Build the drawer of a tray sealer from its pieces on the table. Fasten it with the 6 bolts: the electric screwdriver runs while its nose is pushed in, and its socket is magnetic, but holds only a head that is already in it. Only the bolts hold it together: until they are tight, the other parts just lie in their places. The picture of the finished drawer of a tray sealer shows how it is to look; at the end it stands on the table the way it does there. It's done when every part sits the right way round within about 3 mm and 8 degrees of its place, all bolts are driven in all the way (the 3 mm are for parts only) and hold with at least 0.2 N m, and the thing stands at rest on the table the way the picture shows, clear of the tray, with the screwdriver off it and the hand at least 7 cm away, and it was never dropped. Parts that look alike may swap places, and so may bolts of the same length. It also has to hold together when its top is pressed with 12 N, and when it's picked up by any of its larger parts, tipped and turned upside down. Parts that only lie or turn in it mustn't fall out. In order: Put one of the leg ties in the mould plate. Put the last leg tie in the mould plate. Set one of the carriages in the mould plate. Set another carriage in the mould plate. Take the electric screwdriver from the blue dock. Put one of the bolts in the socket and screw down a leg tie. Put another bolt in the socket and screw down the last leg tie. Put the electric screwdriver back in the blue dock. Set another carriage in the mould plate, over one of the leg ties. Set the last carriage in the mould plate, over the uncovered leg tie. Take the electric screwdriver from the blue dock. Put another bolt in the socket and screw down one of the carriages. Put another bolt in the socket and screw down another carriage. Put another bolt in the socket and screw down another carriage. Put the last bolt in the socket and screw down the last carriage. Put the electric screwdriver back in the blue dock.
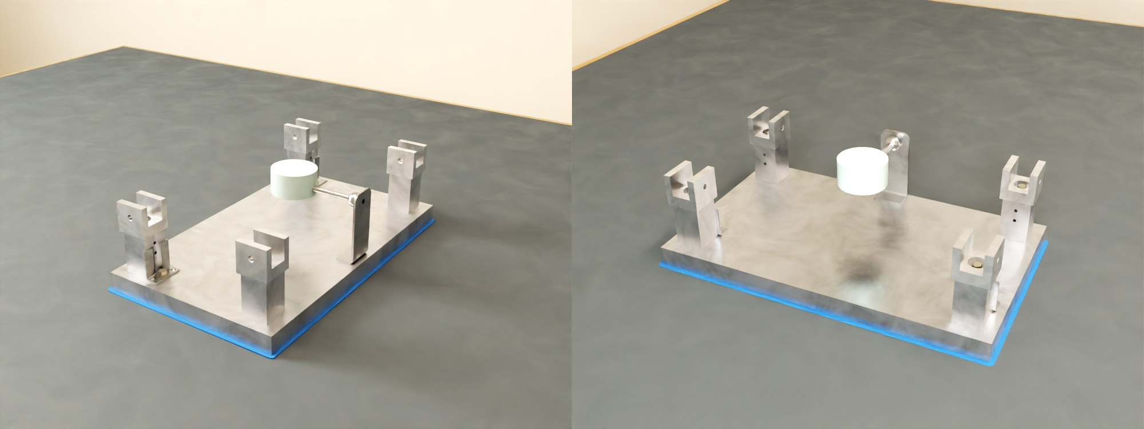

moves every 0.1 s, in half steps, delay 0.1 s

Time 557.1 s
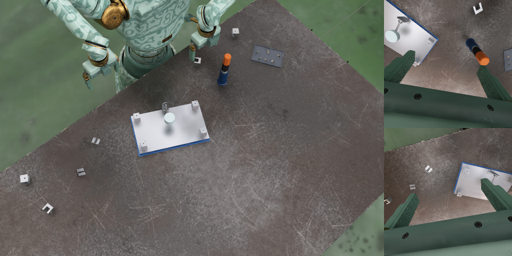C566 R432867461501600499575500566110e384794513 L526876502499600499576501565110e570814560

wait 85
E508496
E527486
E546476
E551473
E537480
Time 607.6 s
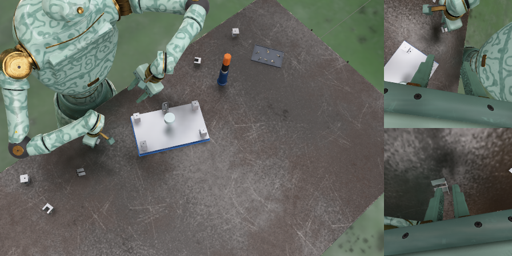C566 R415948434486599504468499405017e354906409 L460880452447584486441476577048e518836527

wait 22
R499502502
R497508503
R497516503500498500500
R497522503
R497520503
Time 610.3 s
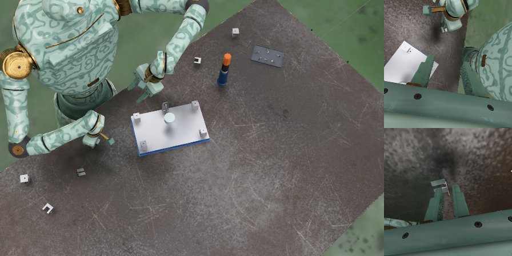C566 R415950434486599504468499405017e353907410 L460880452447584486441476577048e518836527

R497516503
R499510502
R498506499
hold
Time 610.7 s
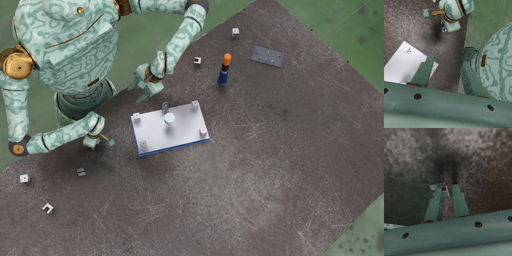C566 R414953435486599504469499405017e352910413 L460880452447584486441476577048e518836527

hold
hold
R500498500500500500483
hold
hold
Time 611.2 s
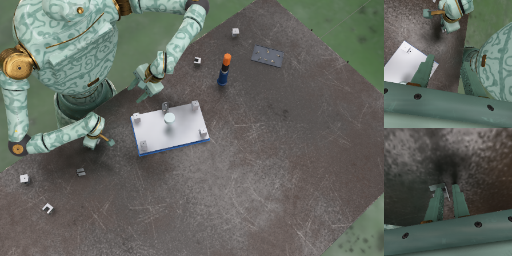C566 R414954434486599504469499405005e352910413 L460880452447584486441476577048e518836527

hold
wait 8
L499500502
R499492502 L494508500
R500484503501500498500 L489518501
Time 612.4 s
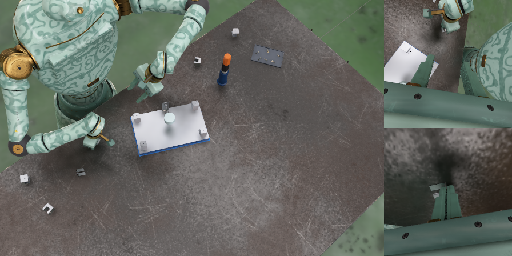C566 R414953434486599504469499405001e352910412 L459880452447584486441476577048e518837527

R507468504505504494500 L484526500
R516454509511510491500 L483530498
R528436517523518483500 L483528496
R541424523534524476500 L486522495
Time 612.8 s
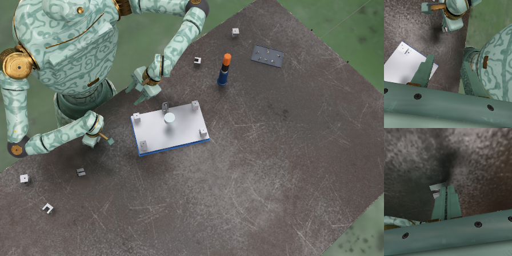C566 R416947435490599508466504406001e352907410 L457885451447584486441476577048e518839525

R554416529543530472500 L489512498
R566410531550536467500e500516516
R570408532556536466500 L499500502
R567408529559536469500 L502500501
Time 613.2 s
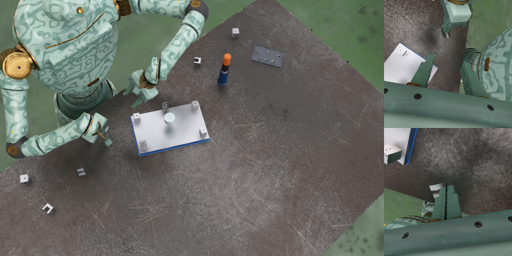C566 R428929441515592536451539422001e352906409 L455888451447584486441476577048e518840523

R566404528562534472500
R564400524563530473500e521536537
R558410524561526476500
R550424525554522481500
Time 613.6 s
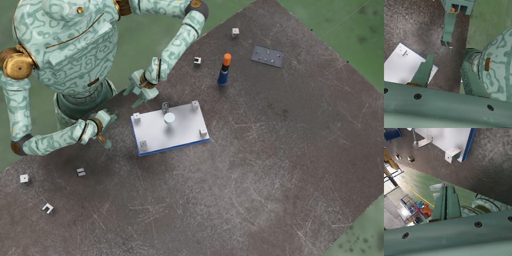C566 R442908446544563564449576460001e355912415 L455889451447584486441476577048e518840524

R535444517540516485500
R522462511526510491500
R510480506515504495500
hold
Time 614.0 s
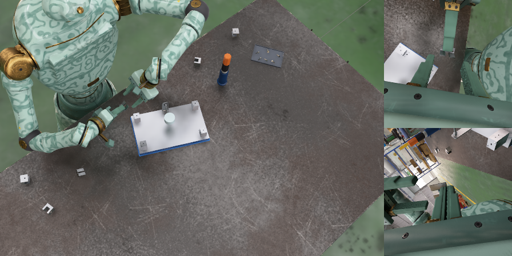C566 R450895450557537573455589491001e359918422 L455888451447584486441476577048e518840524

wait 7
R500498500
hold
hold
hold
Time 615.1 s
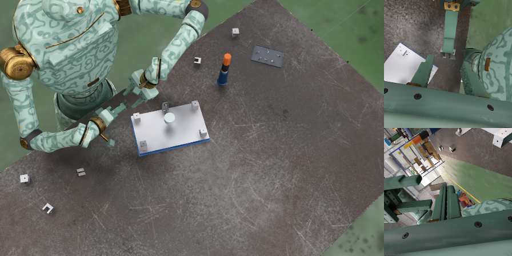C566 R450895450558534574456589494001e359918422 L455888451447584486441476577048e518840524

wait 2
L497500500
L494504498
L490512496
L486522495
L481528494
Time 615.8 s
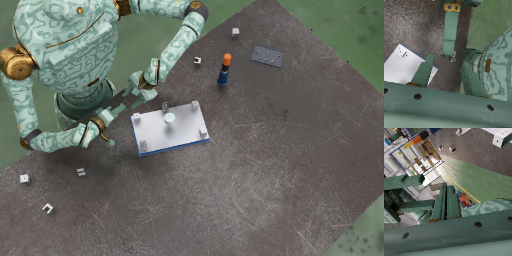C566 R450895450558534574456589494001e359918422 L453890450447584486441476577048e518841523

L483526496
L487520499
L493510502500498500500
L497504500
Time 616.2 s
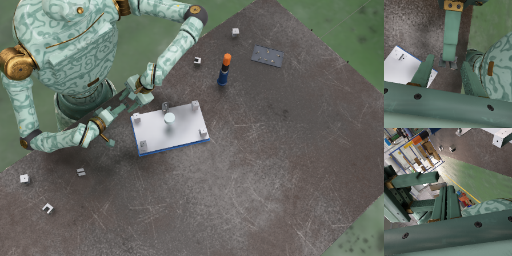C566 R450895450558534574456589494001e359918422 L450896449447584486441476577048e517844520

hold
hold
L499500502500500500460
L499500502500500500460
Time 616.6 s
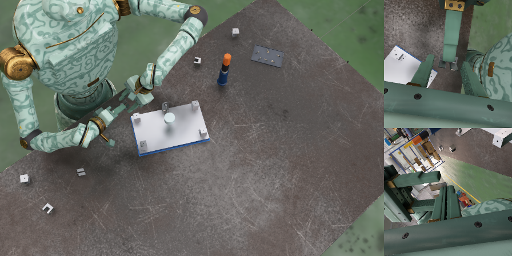C566 R450895450558534574456589494001e359918422 L450896449447584486440476576048e517844520

L500498500498500499460
L500498500498500499490
L499498502500500500490
L499498502500500500490
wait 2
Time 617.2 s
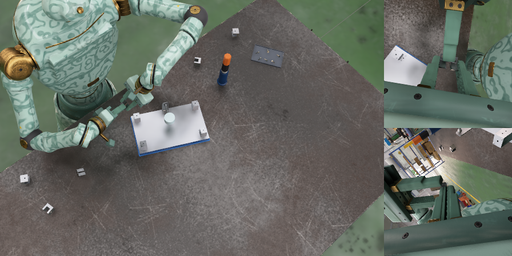C566 R450894450558534574456589494001e359918423 L450896449448584485440476576030e517844520

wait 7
R500500500500500500514
R500500500500500500509
R499500502
hold
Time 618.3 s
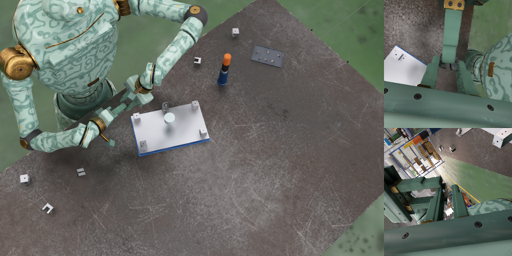C566 R450895450558534574456589494015e359918423 L450896449448584485440476577030e517844520

hold
hold
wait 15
R497496497
R492494493
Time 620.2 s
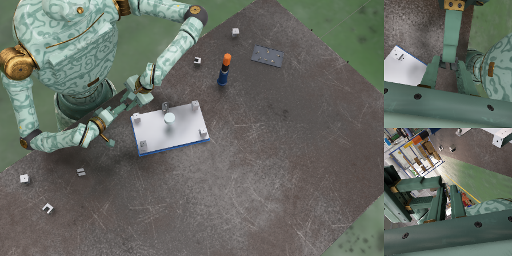C566 R450895450558534574456589494010e359918423 L450896449448584485440476577030e517844520

R485490484
R480486477
R478484473 L504498501504494501500
R478486473e485488487 L510496501510486501500
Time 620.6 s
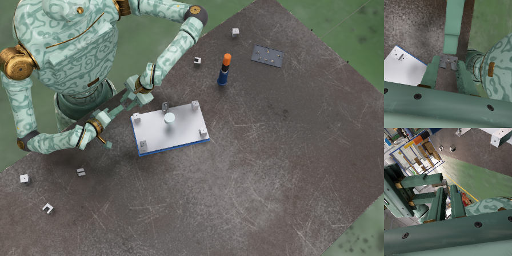C566 R447893447558534574456589494010e357916420 L450896449448584485440476577030e517844520

R482488479 L520494501518472500500
R486490485 L527494502528458498500
R491494492 L540496503538444499500
L550496504544432498500
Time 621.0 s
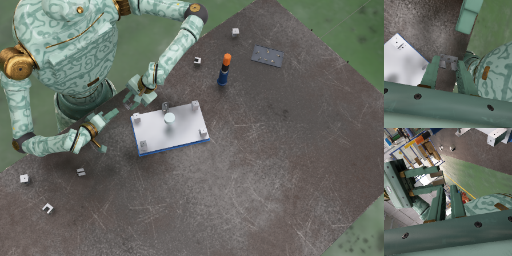C566 R444890442558534574456589494010e354914418 L454895450450586486427467559030e517842521

L554498505545426500500
L554500505545424497500
L554508505544422496500
L554514502542420494500
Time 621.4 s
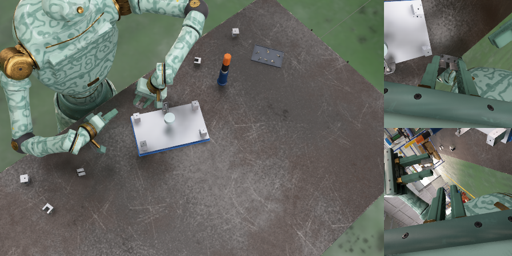C566 R443890441558534574456589494010e353914417 L466895451456590491410456501030e517838523

L556518503542420494500
L557520505539420494500
L557524505538418493500
L557526505536418492500e497488497
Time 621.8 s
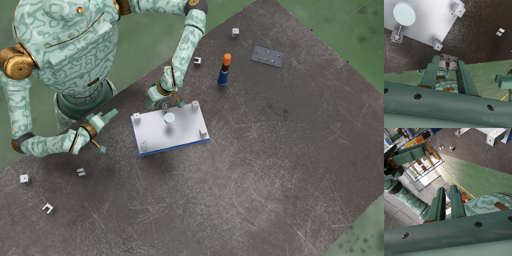C566 R443890441558534574456589494010e353914417 L478899452464593496428469439030e517836524

Re503500500 L556530503535418491500
R500498500 L557532502533418489500
L557534502529416488500
L556544503527416487500
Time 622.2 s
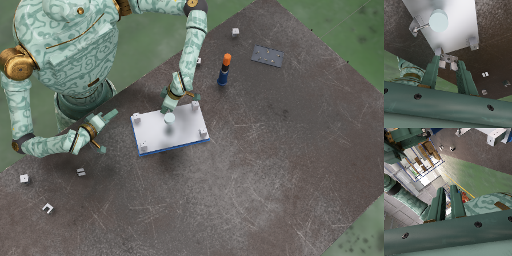C566 R443890441558534574456589494010e354914417 L490905453471596500477493403030e516834522

L557546502527416487500
L555544500526416485500
L556546503523414486500
L556552506522414484500
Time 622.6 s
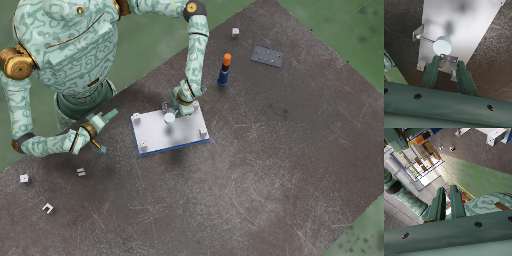C566 R443890441558534574456589494010e354914417 L502915453478598504539513409030e516836519

L554558508520414483500
L553560506517414480500
L551562505514414481500
L551562502513414482500
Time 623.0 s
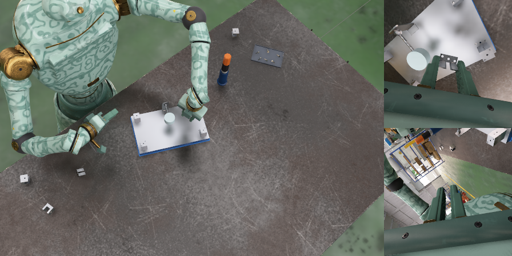C566 R443890441558534574456589494010e354914417 L514927454486599508587516453030e515842516

L548560502511422481500
L541556504509434484500e496548486
L532544506506450487500
L521530503502466491500
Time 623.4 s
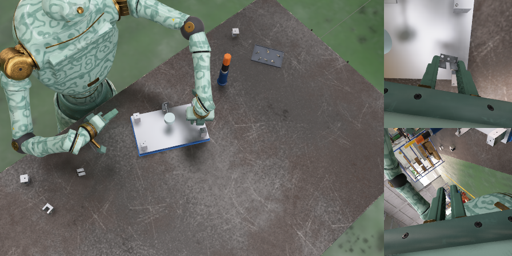C566 R443890441558534574456589494010e354914417 L524940454493599512599506510030e514851511

L510516501501484496500
hold
hold
L500498500498500499500
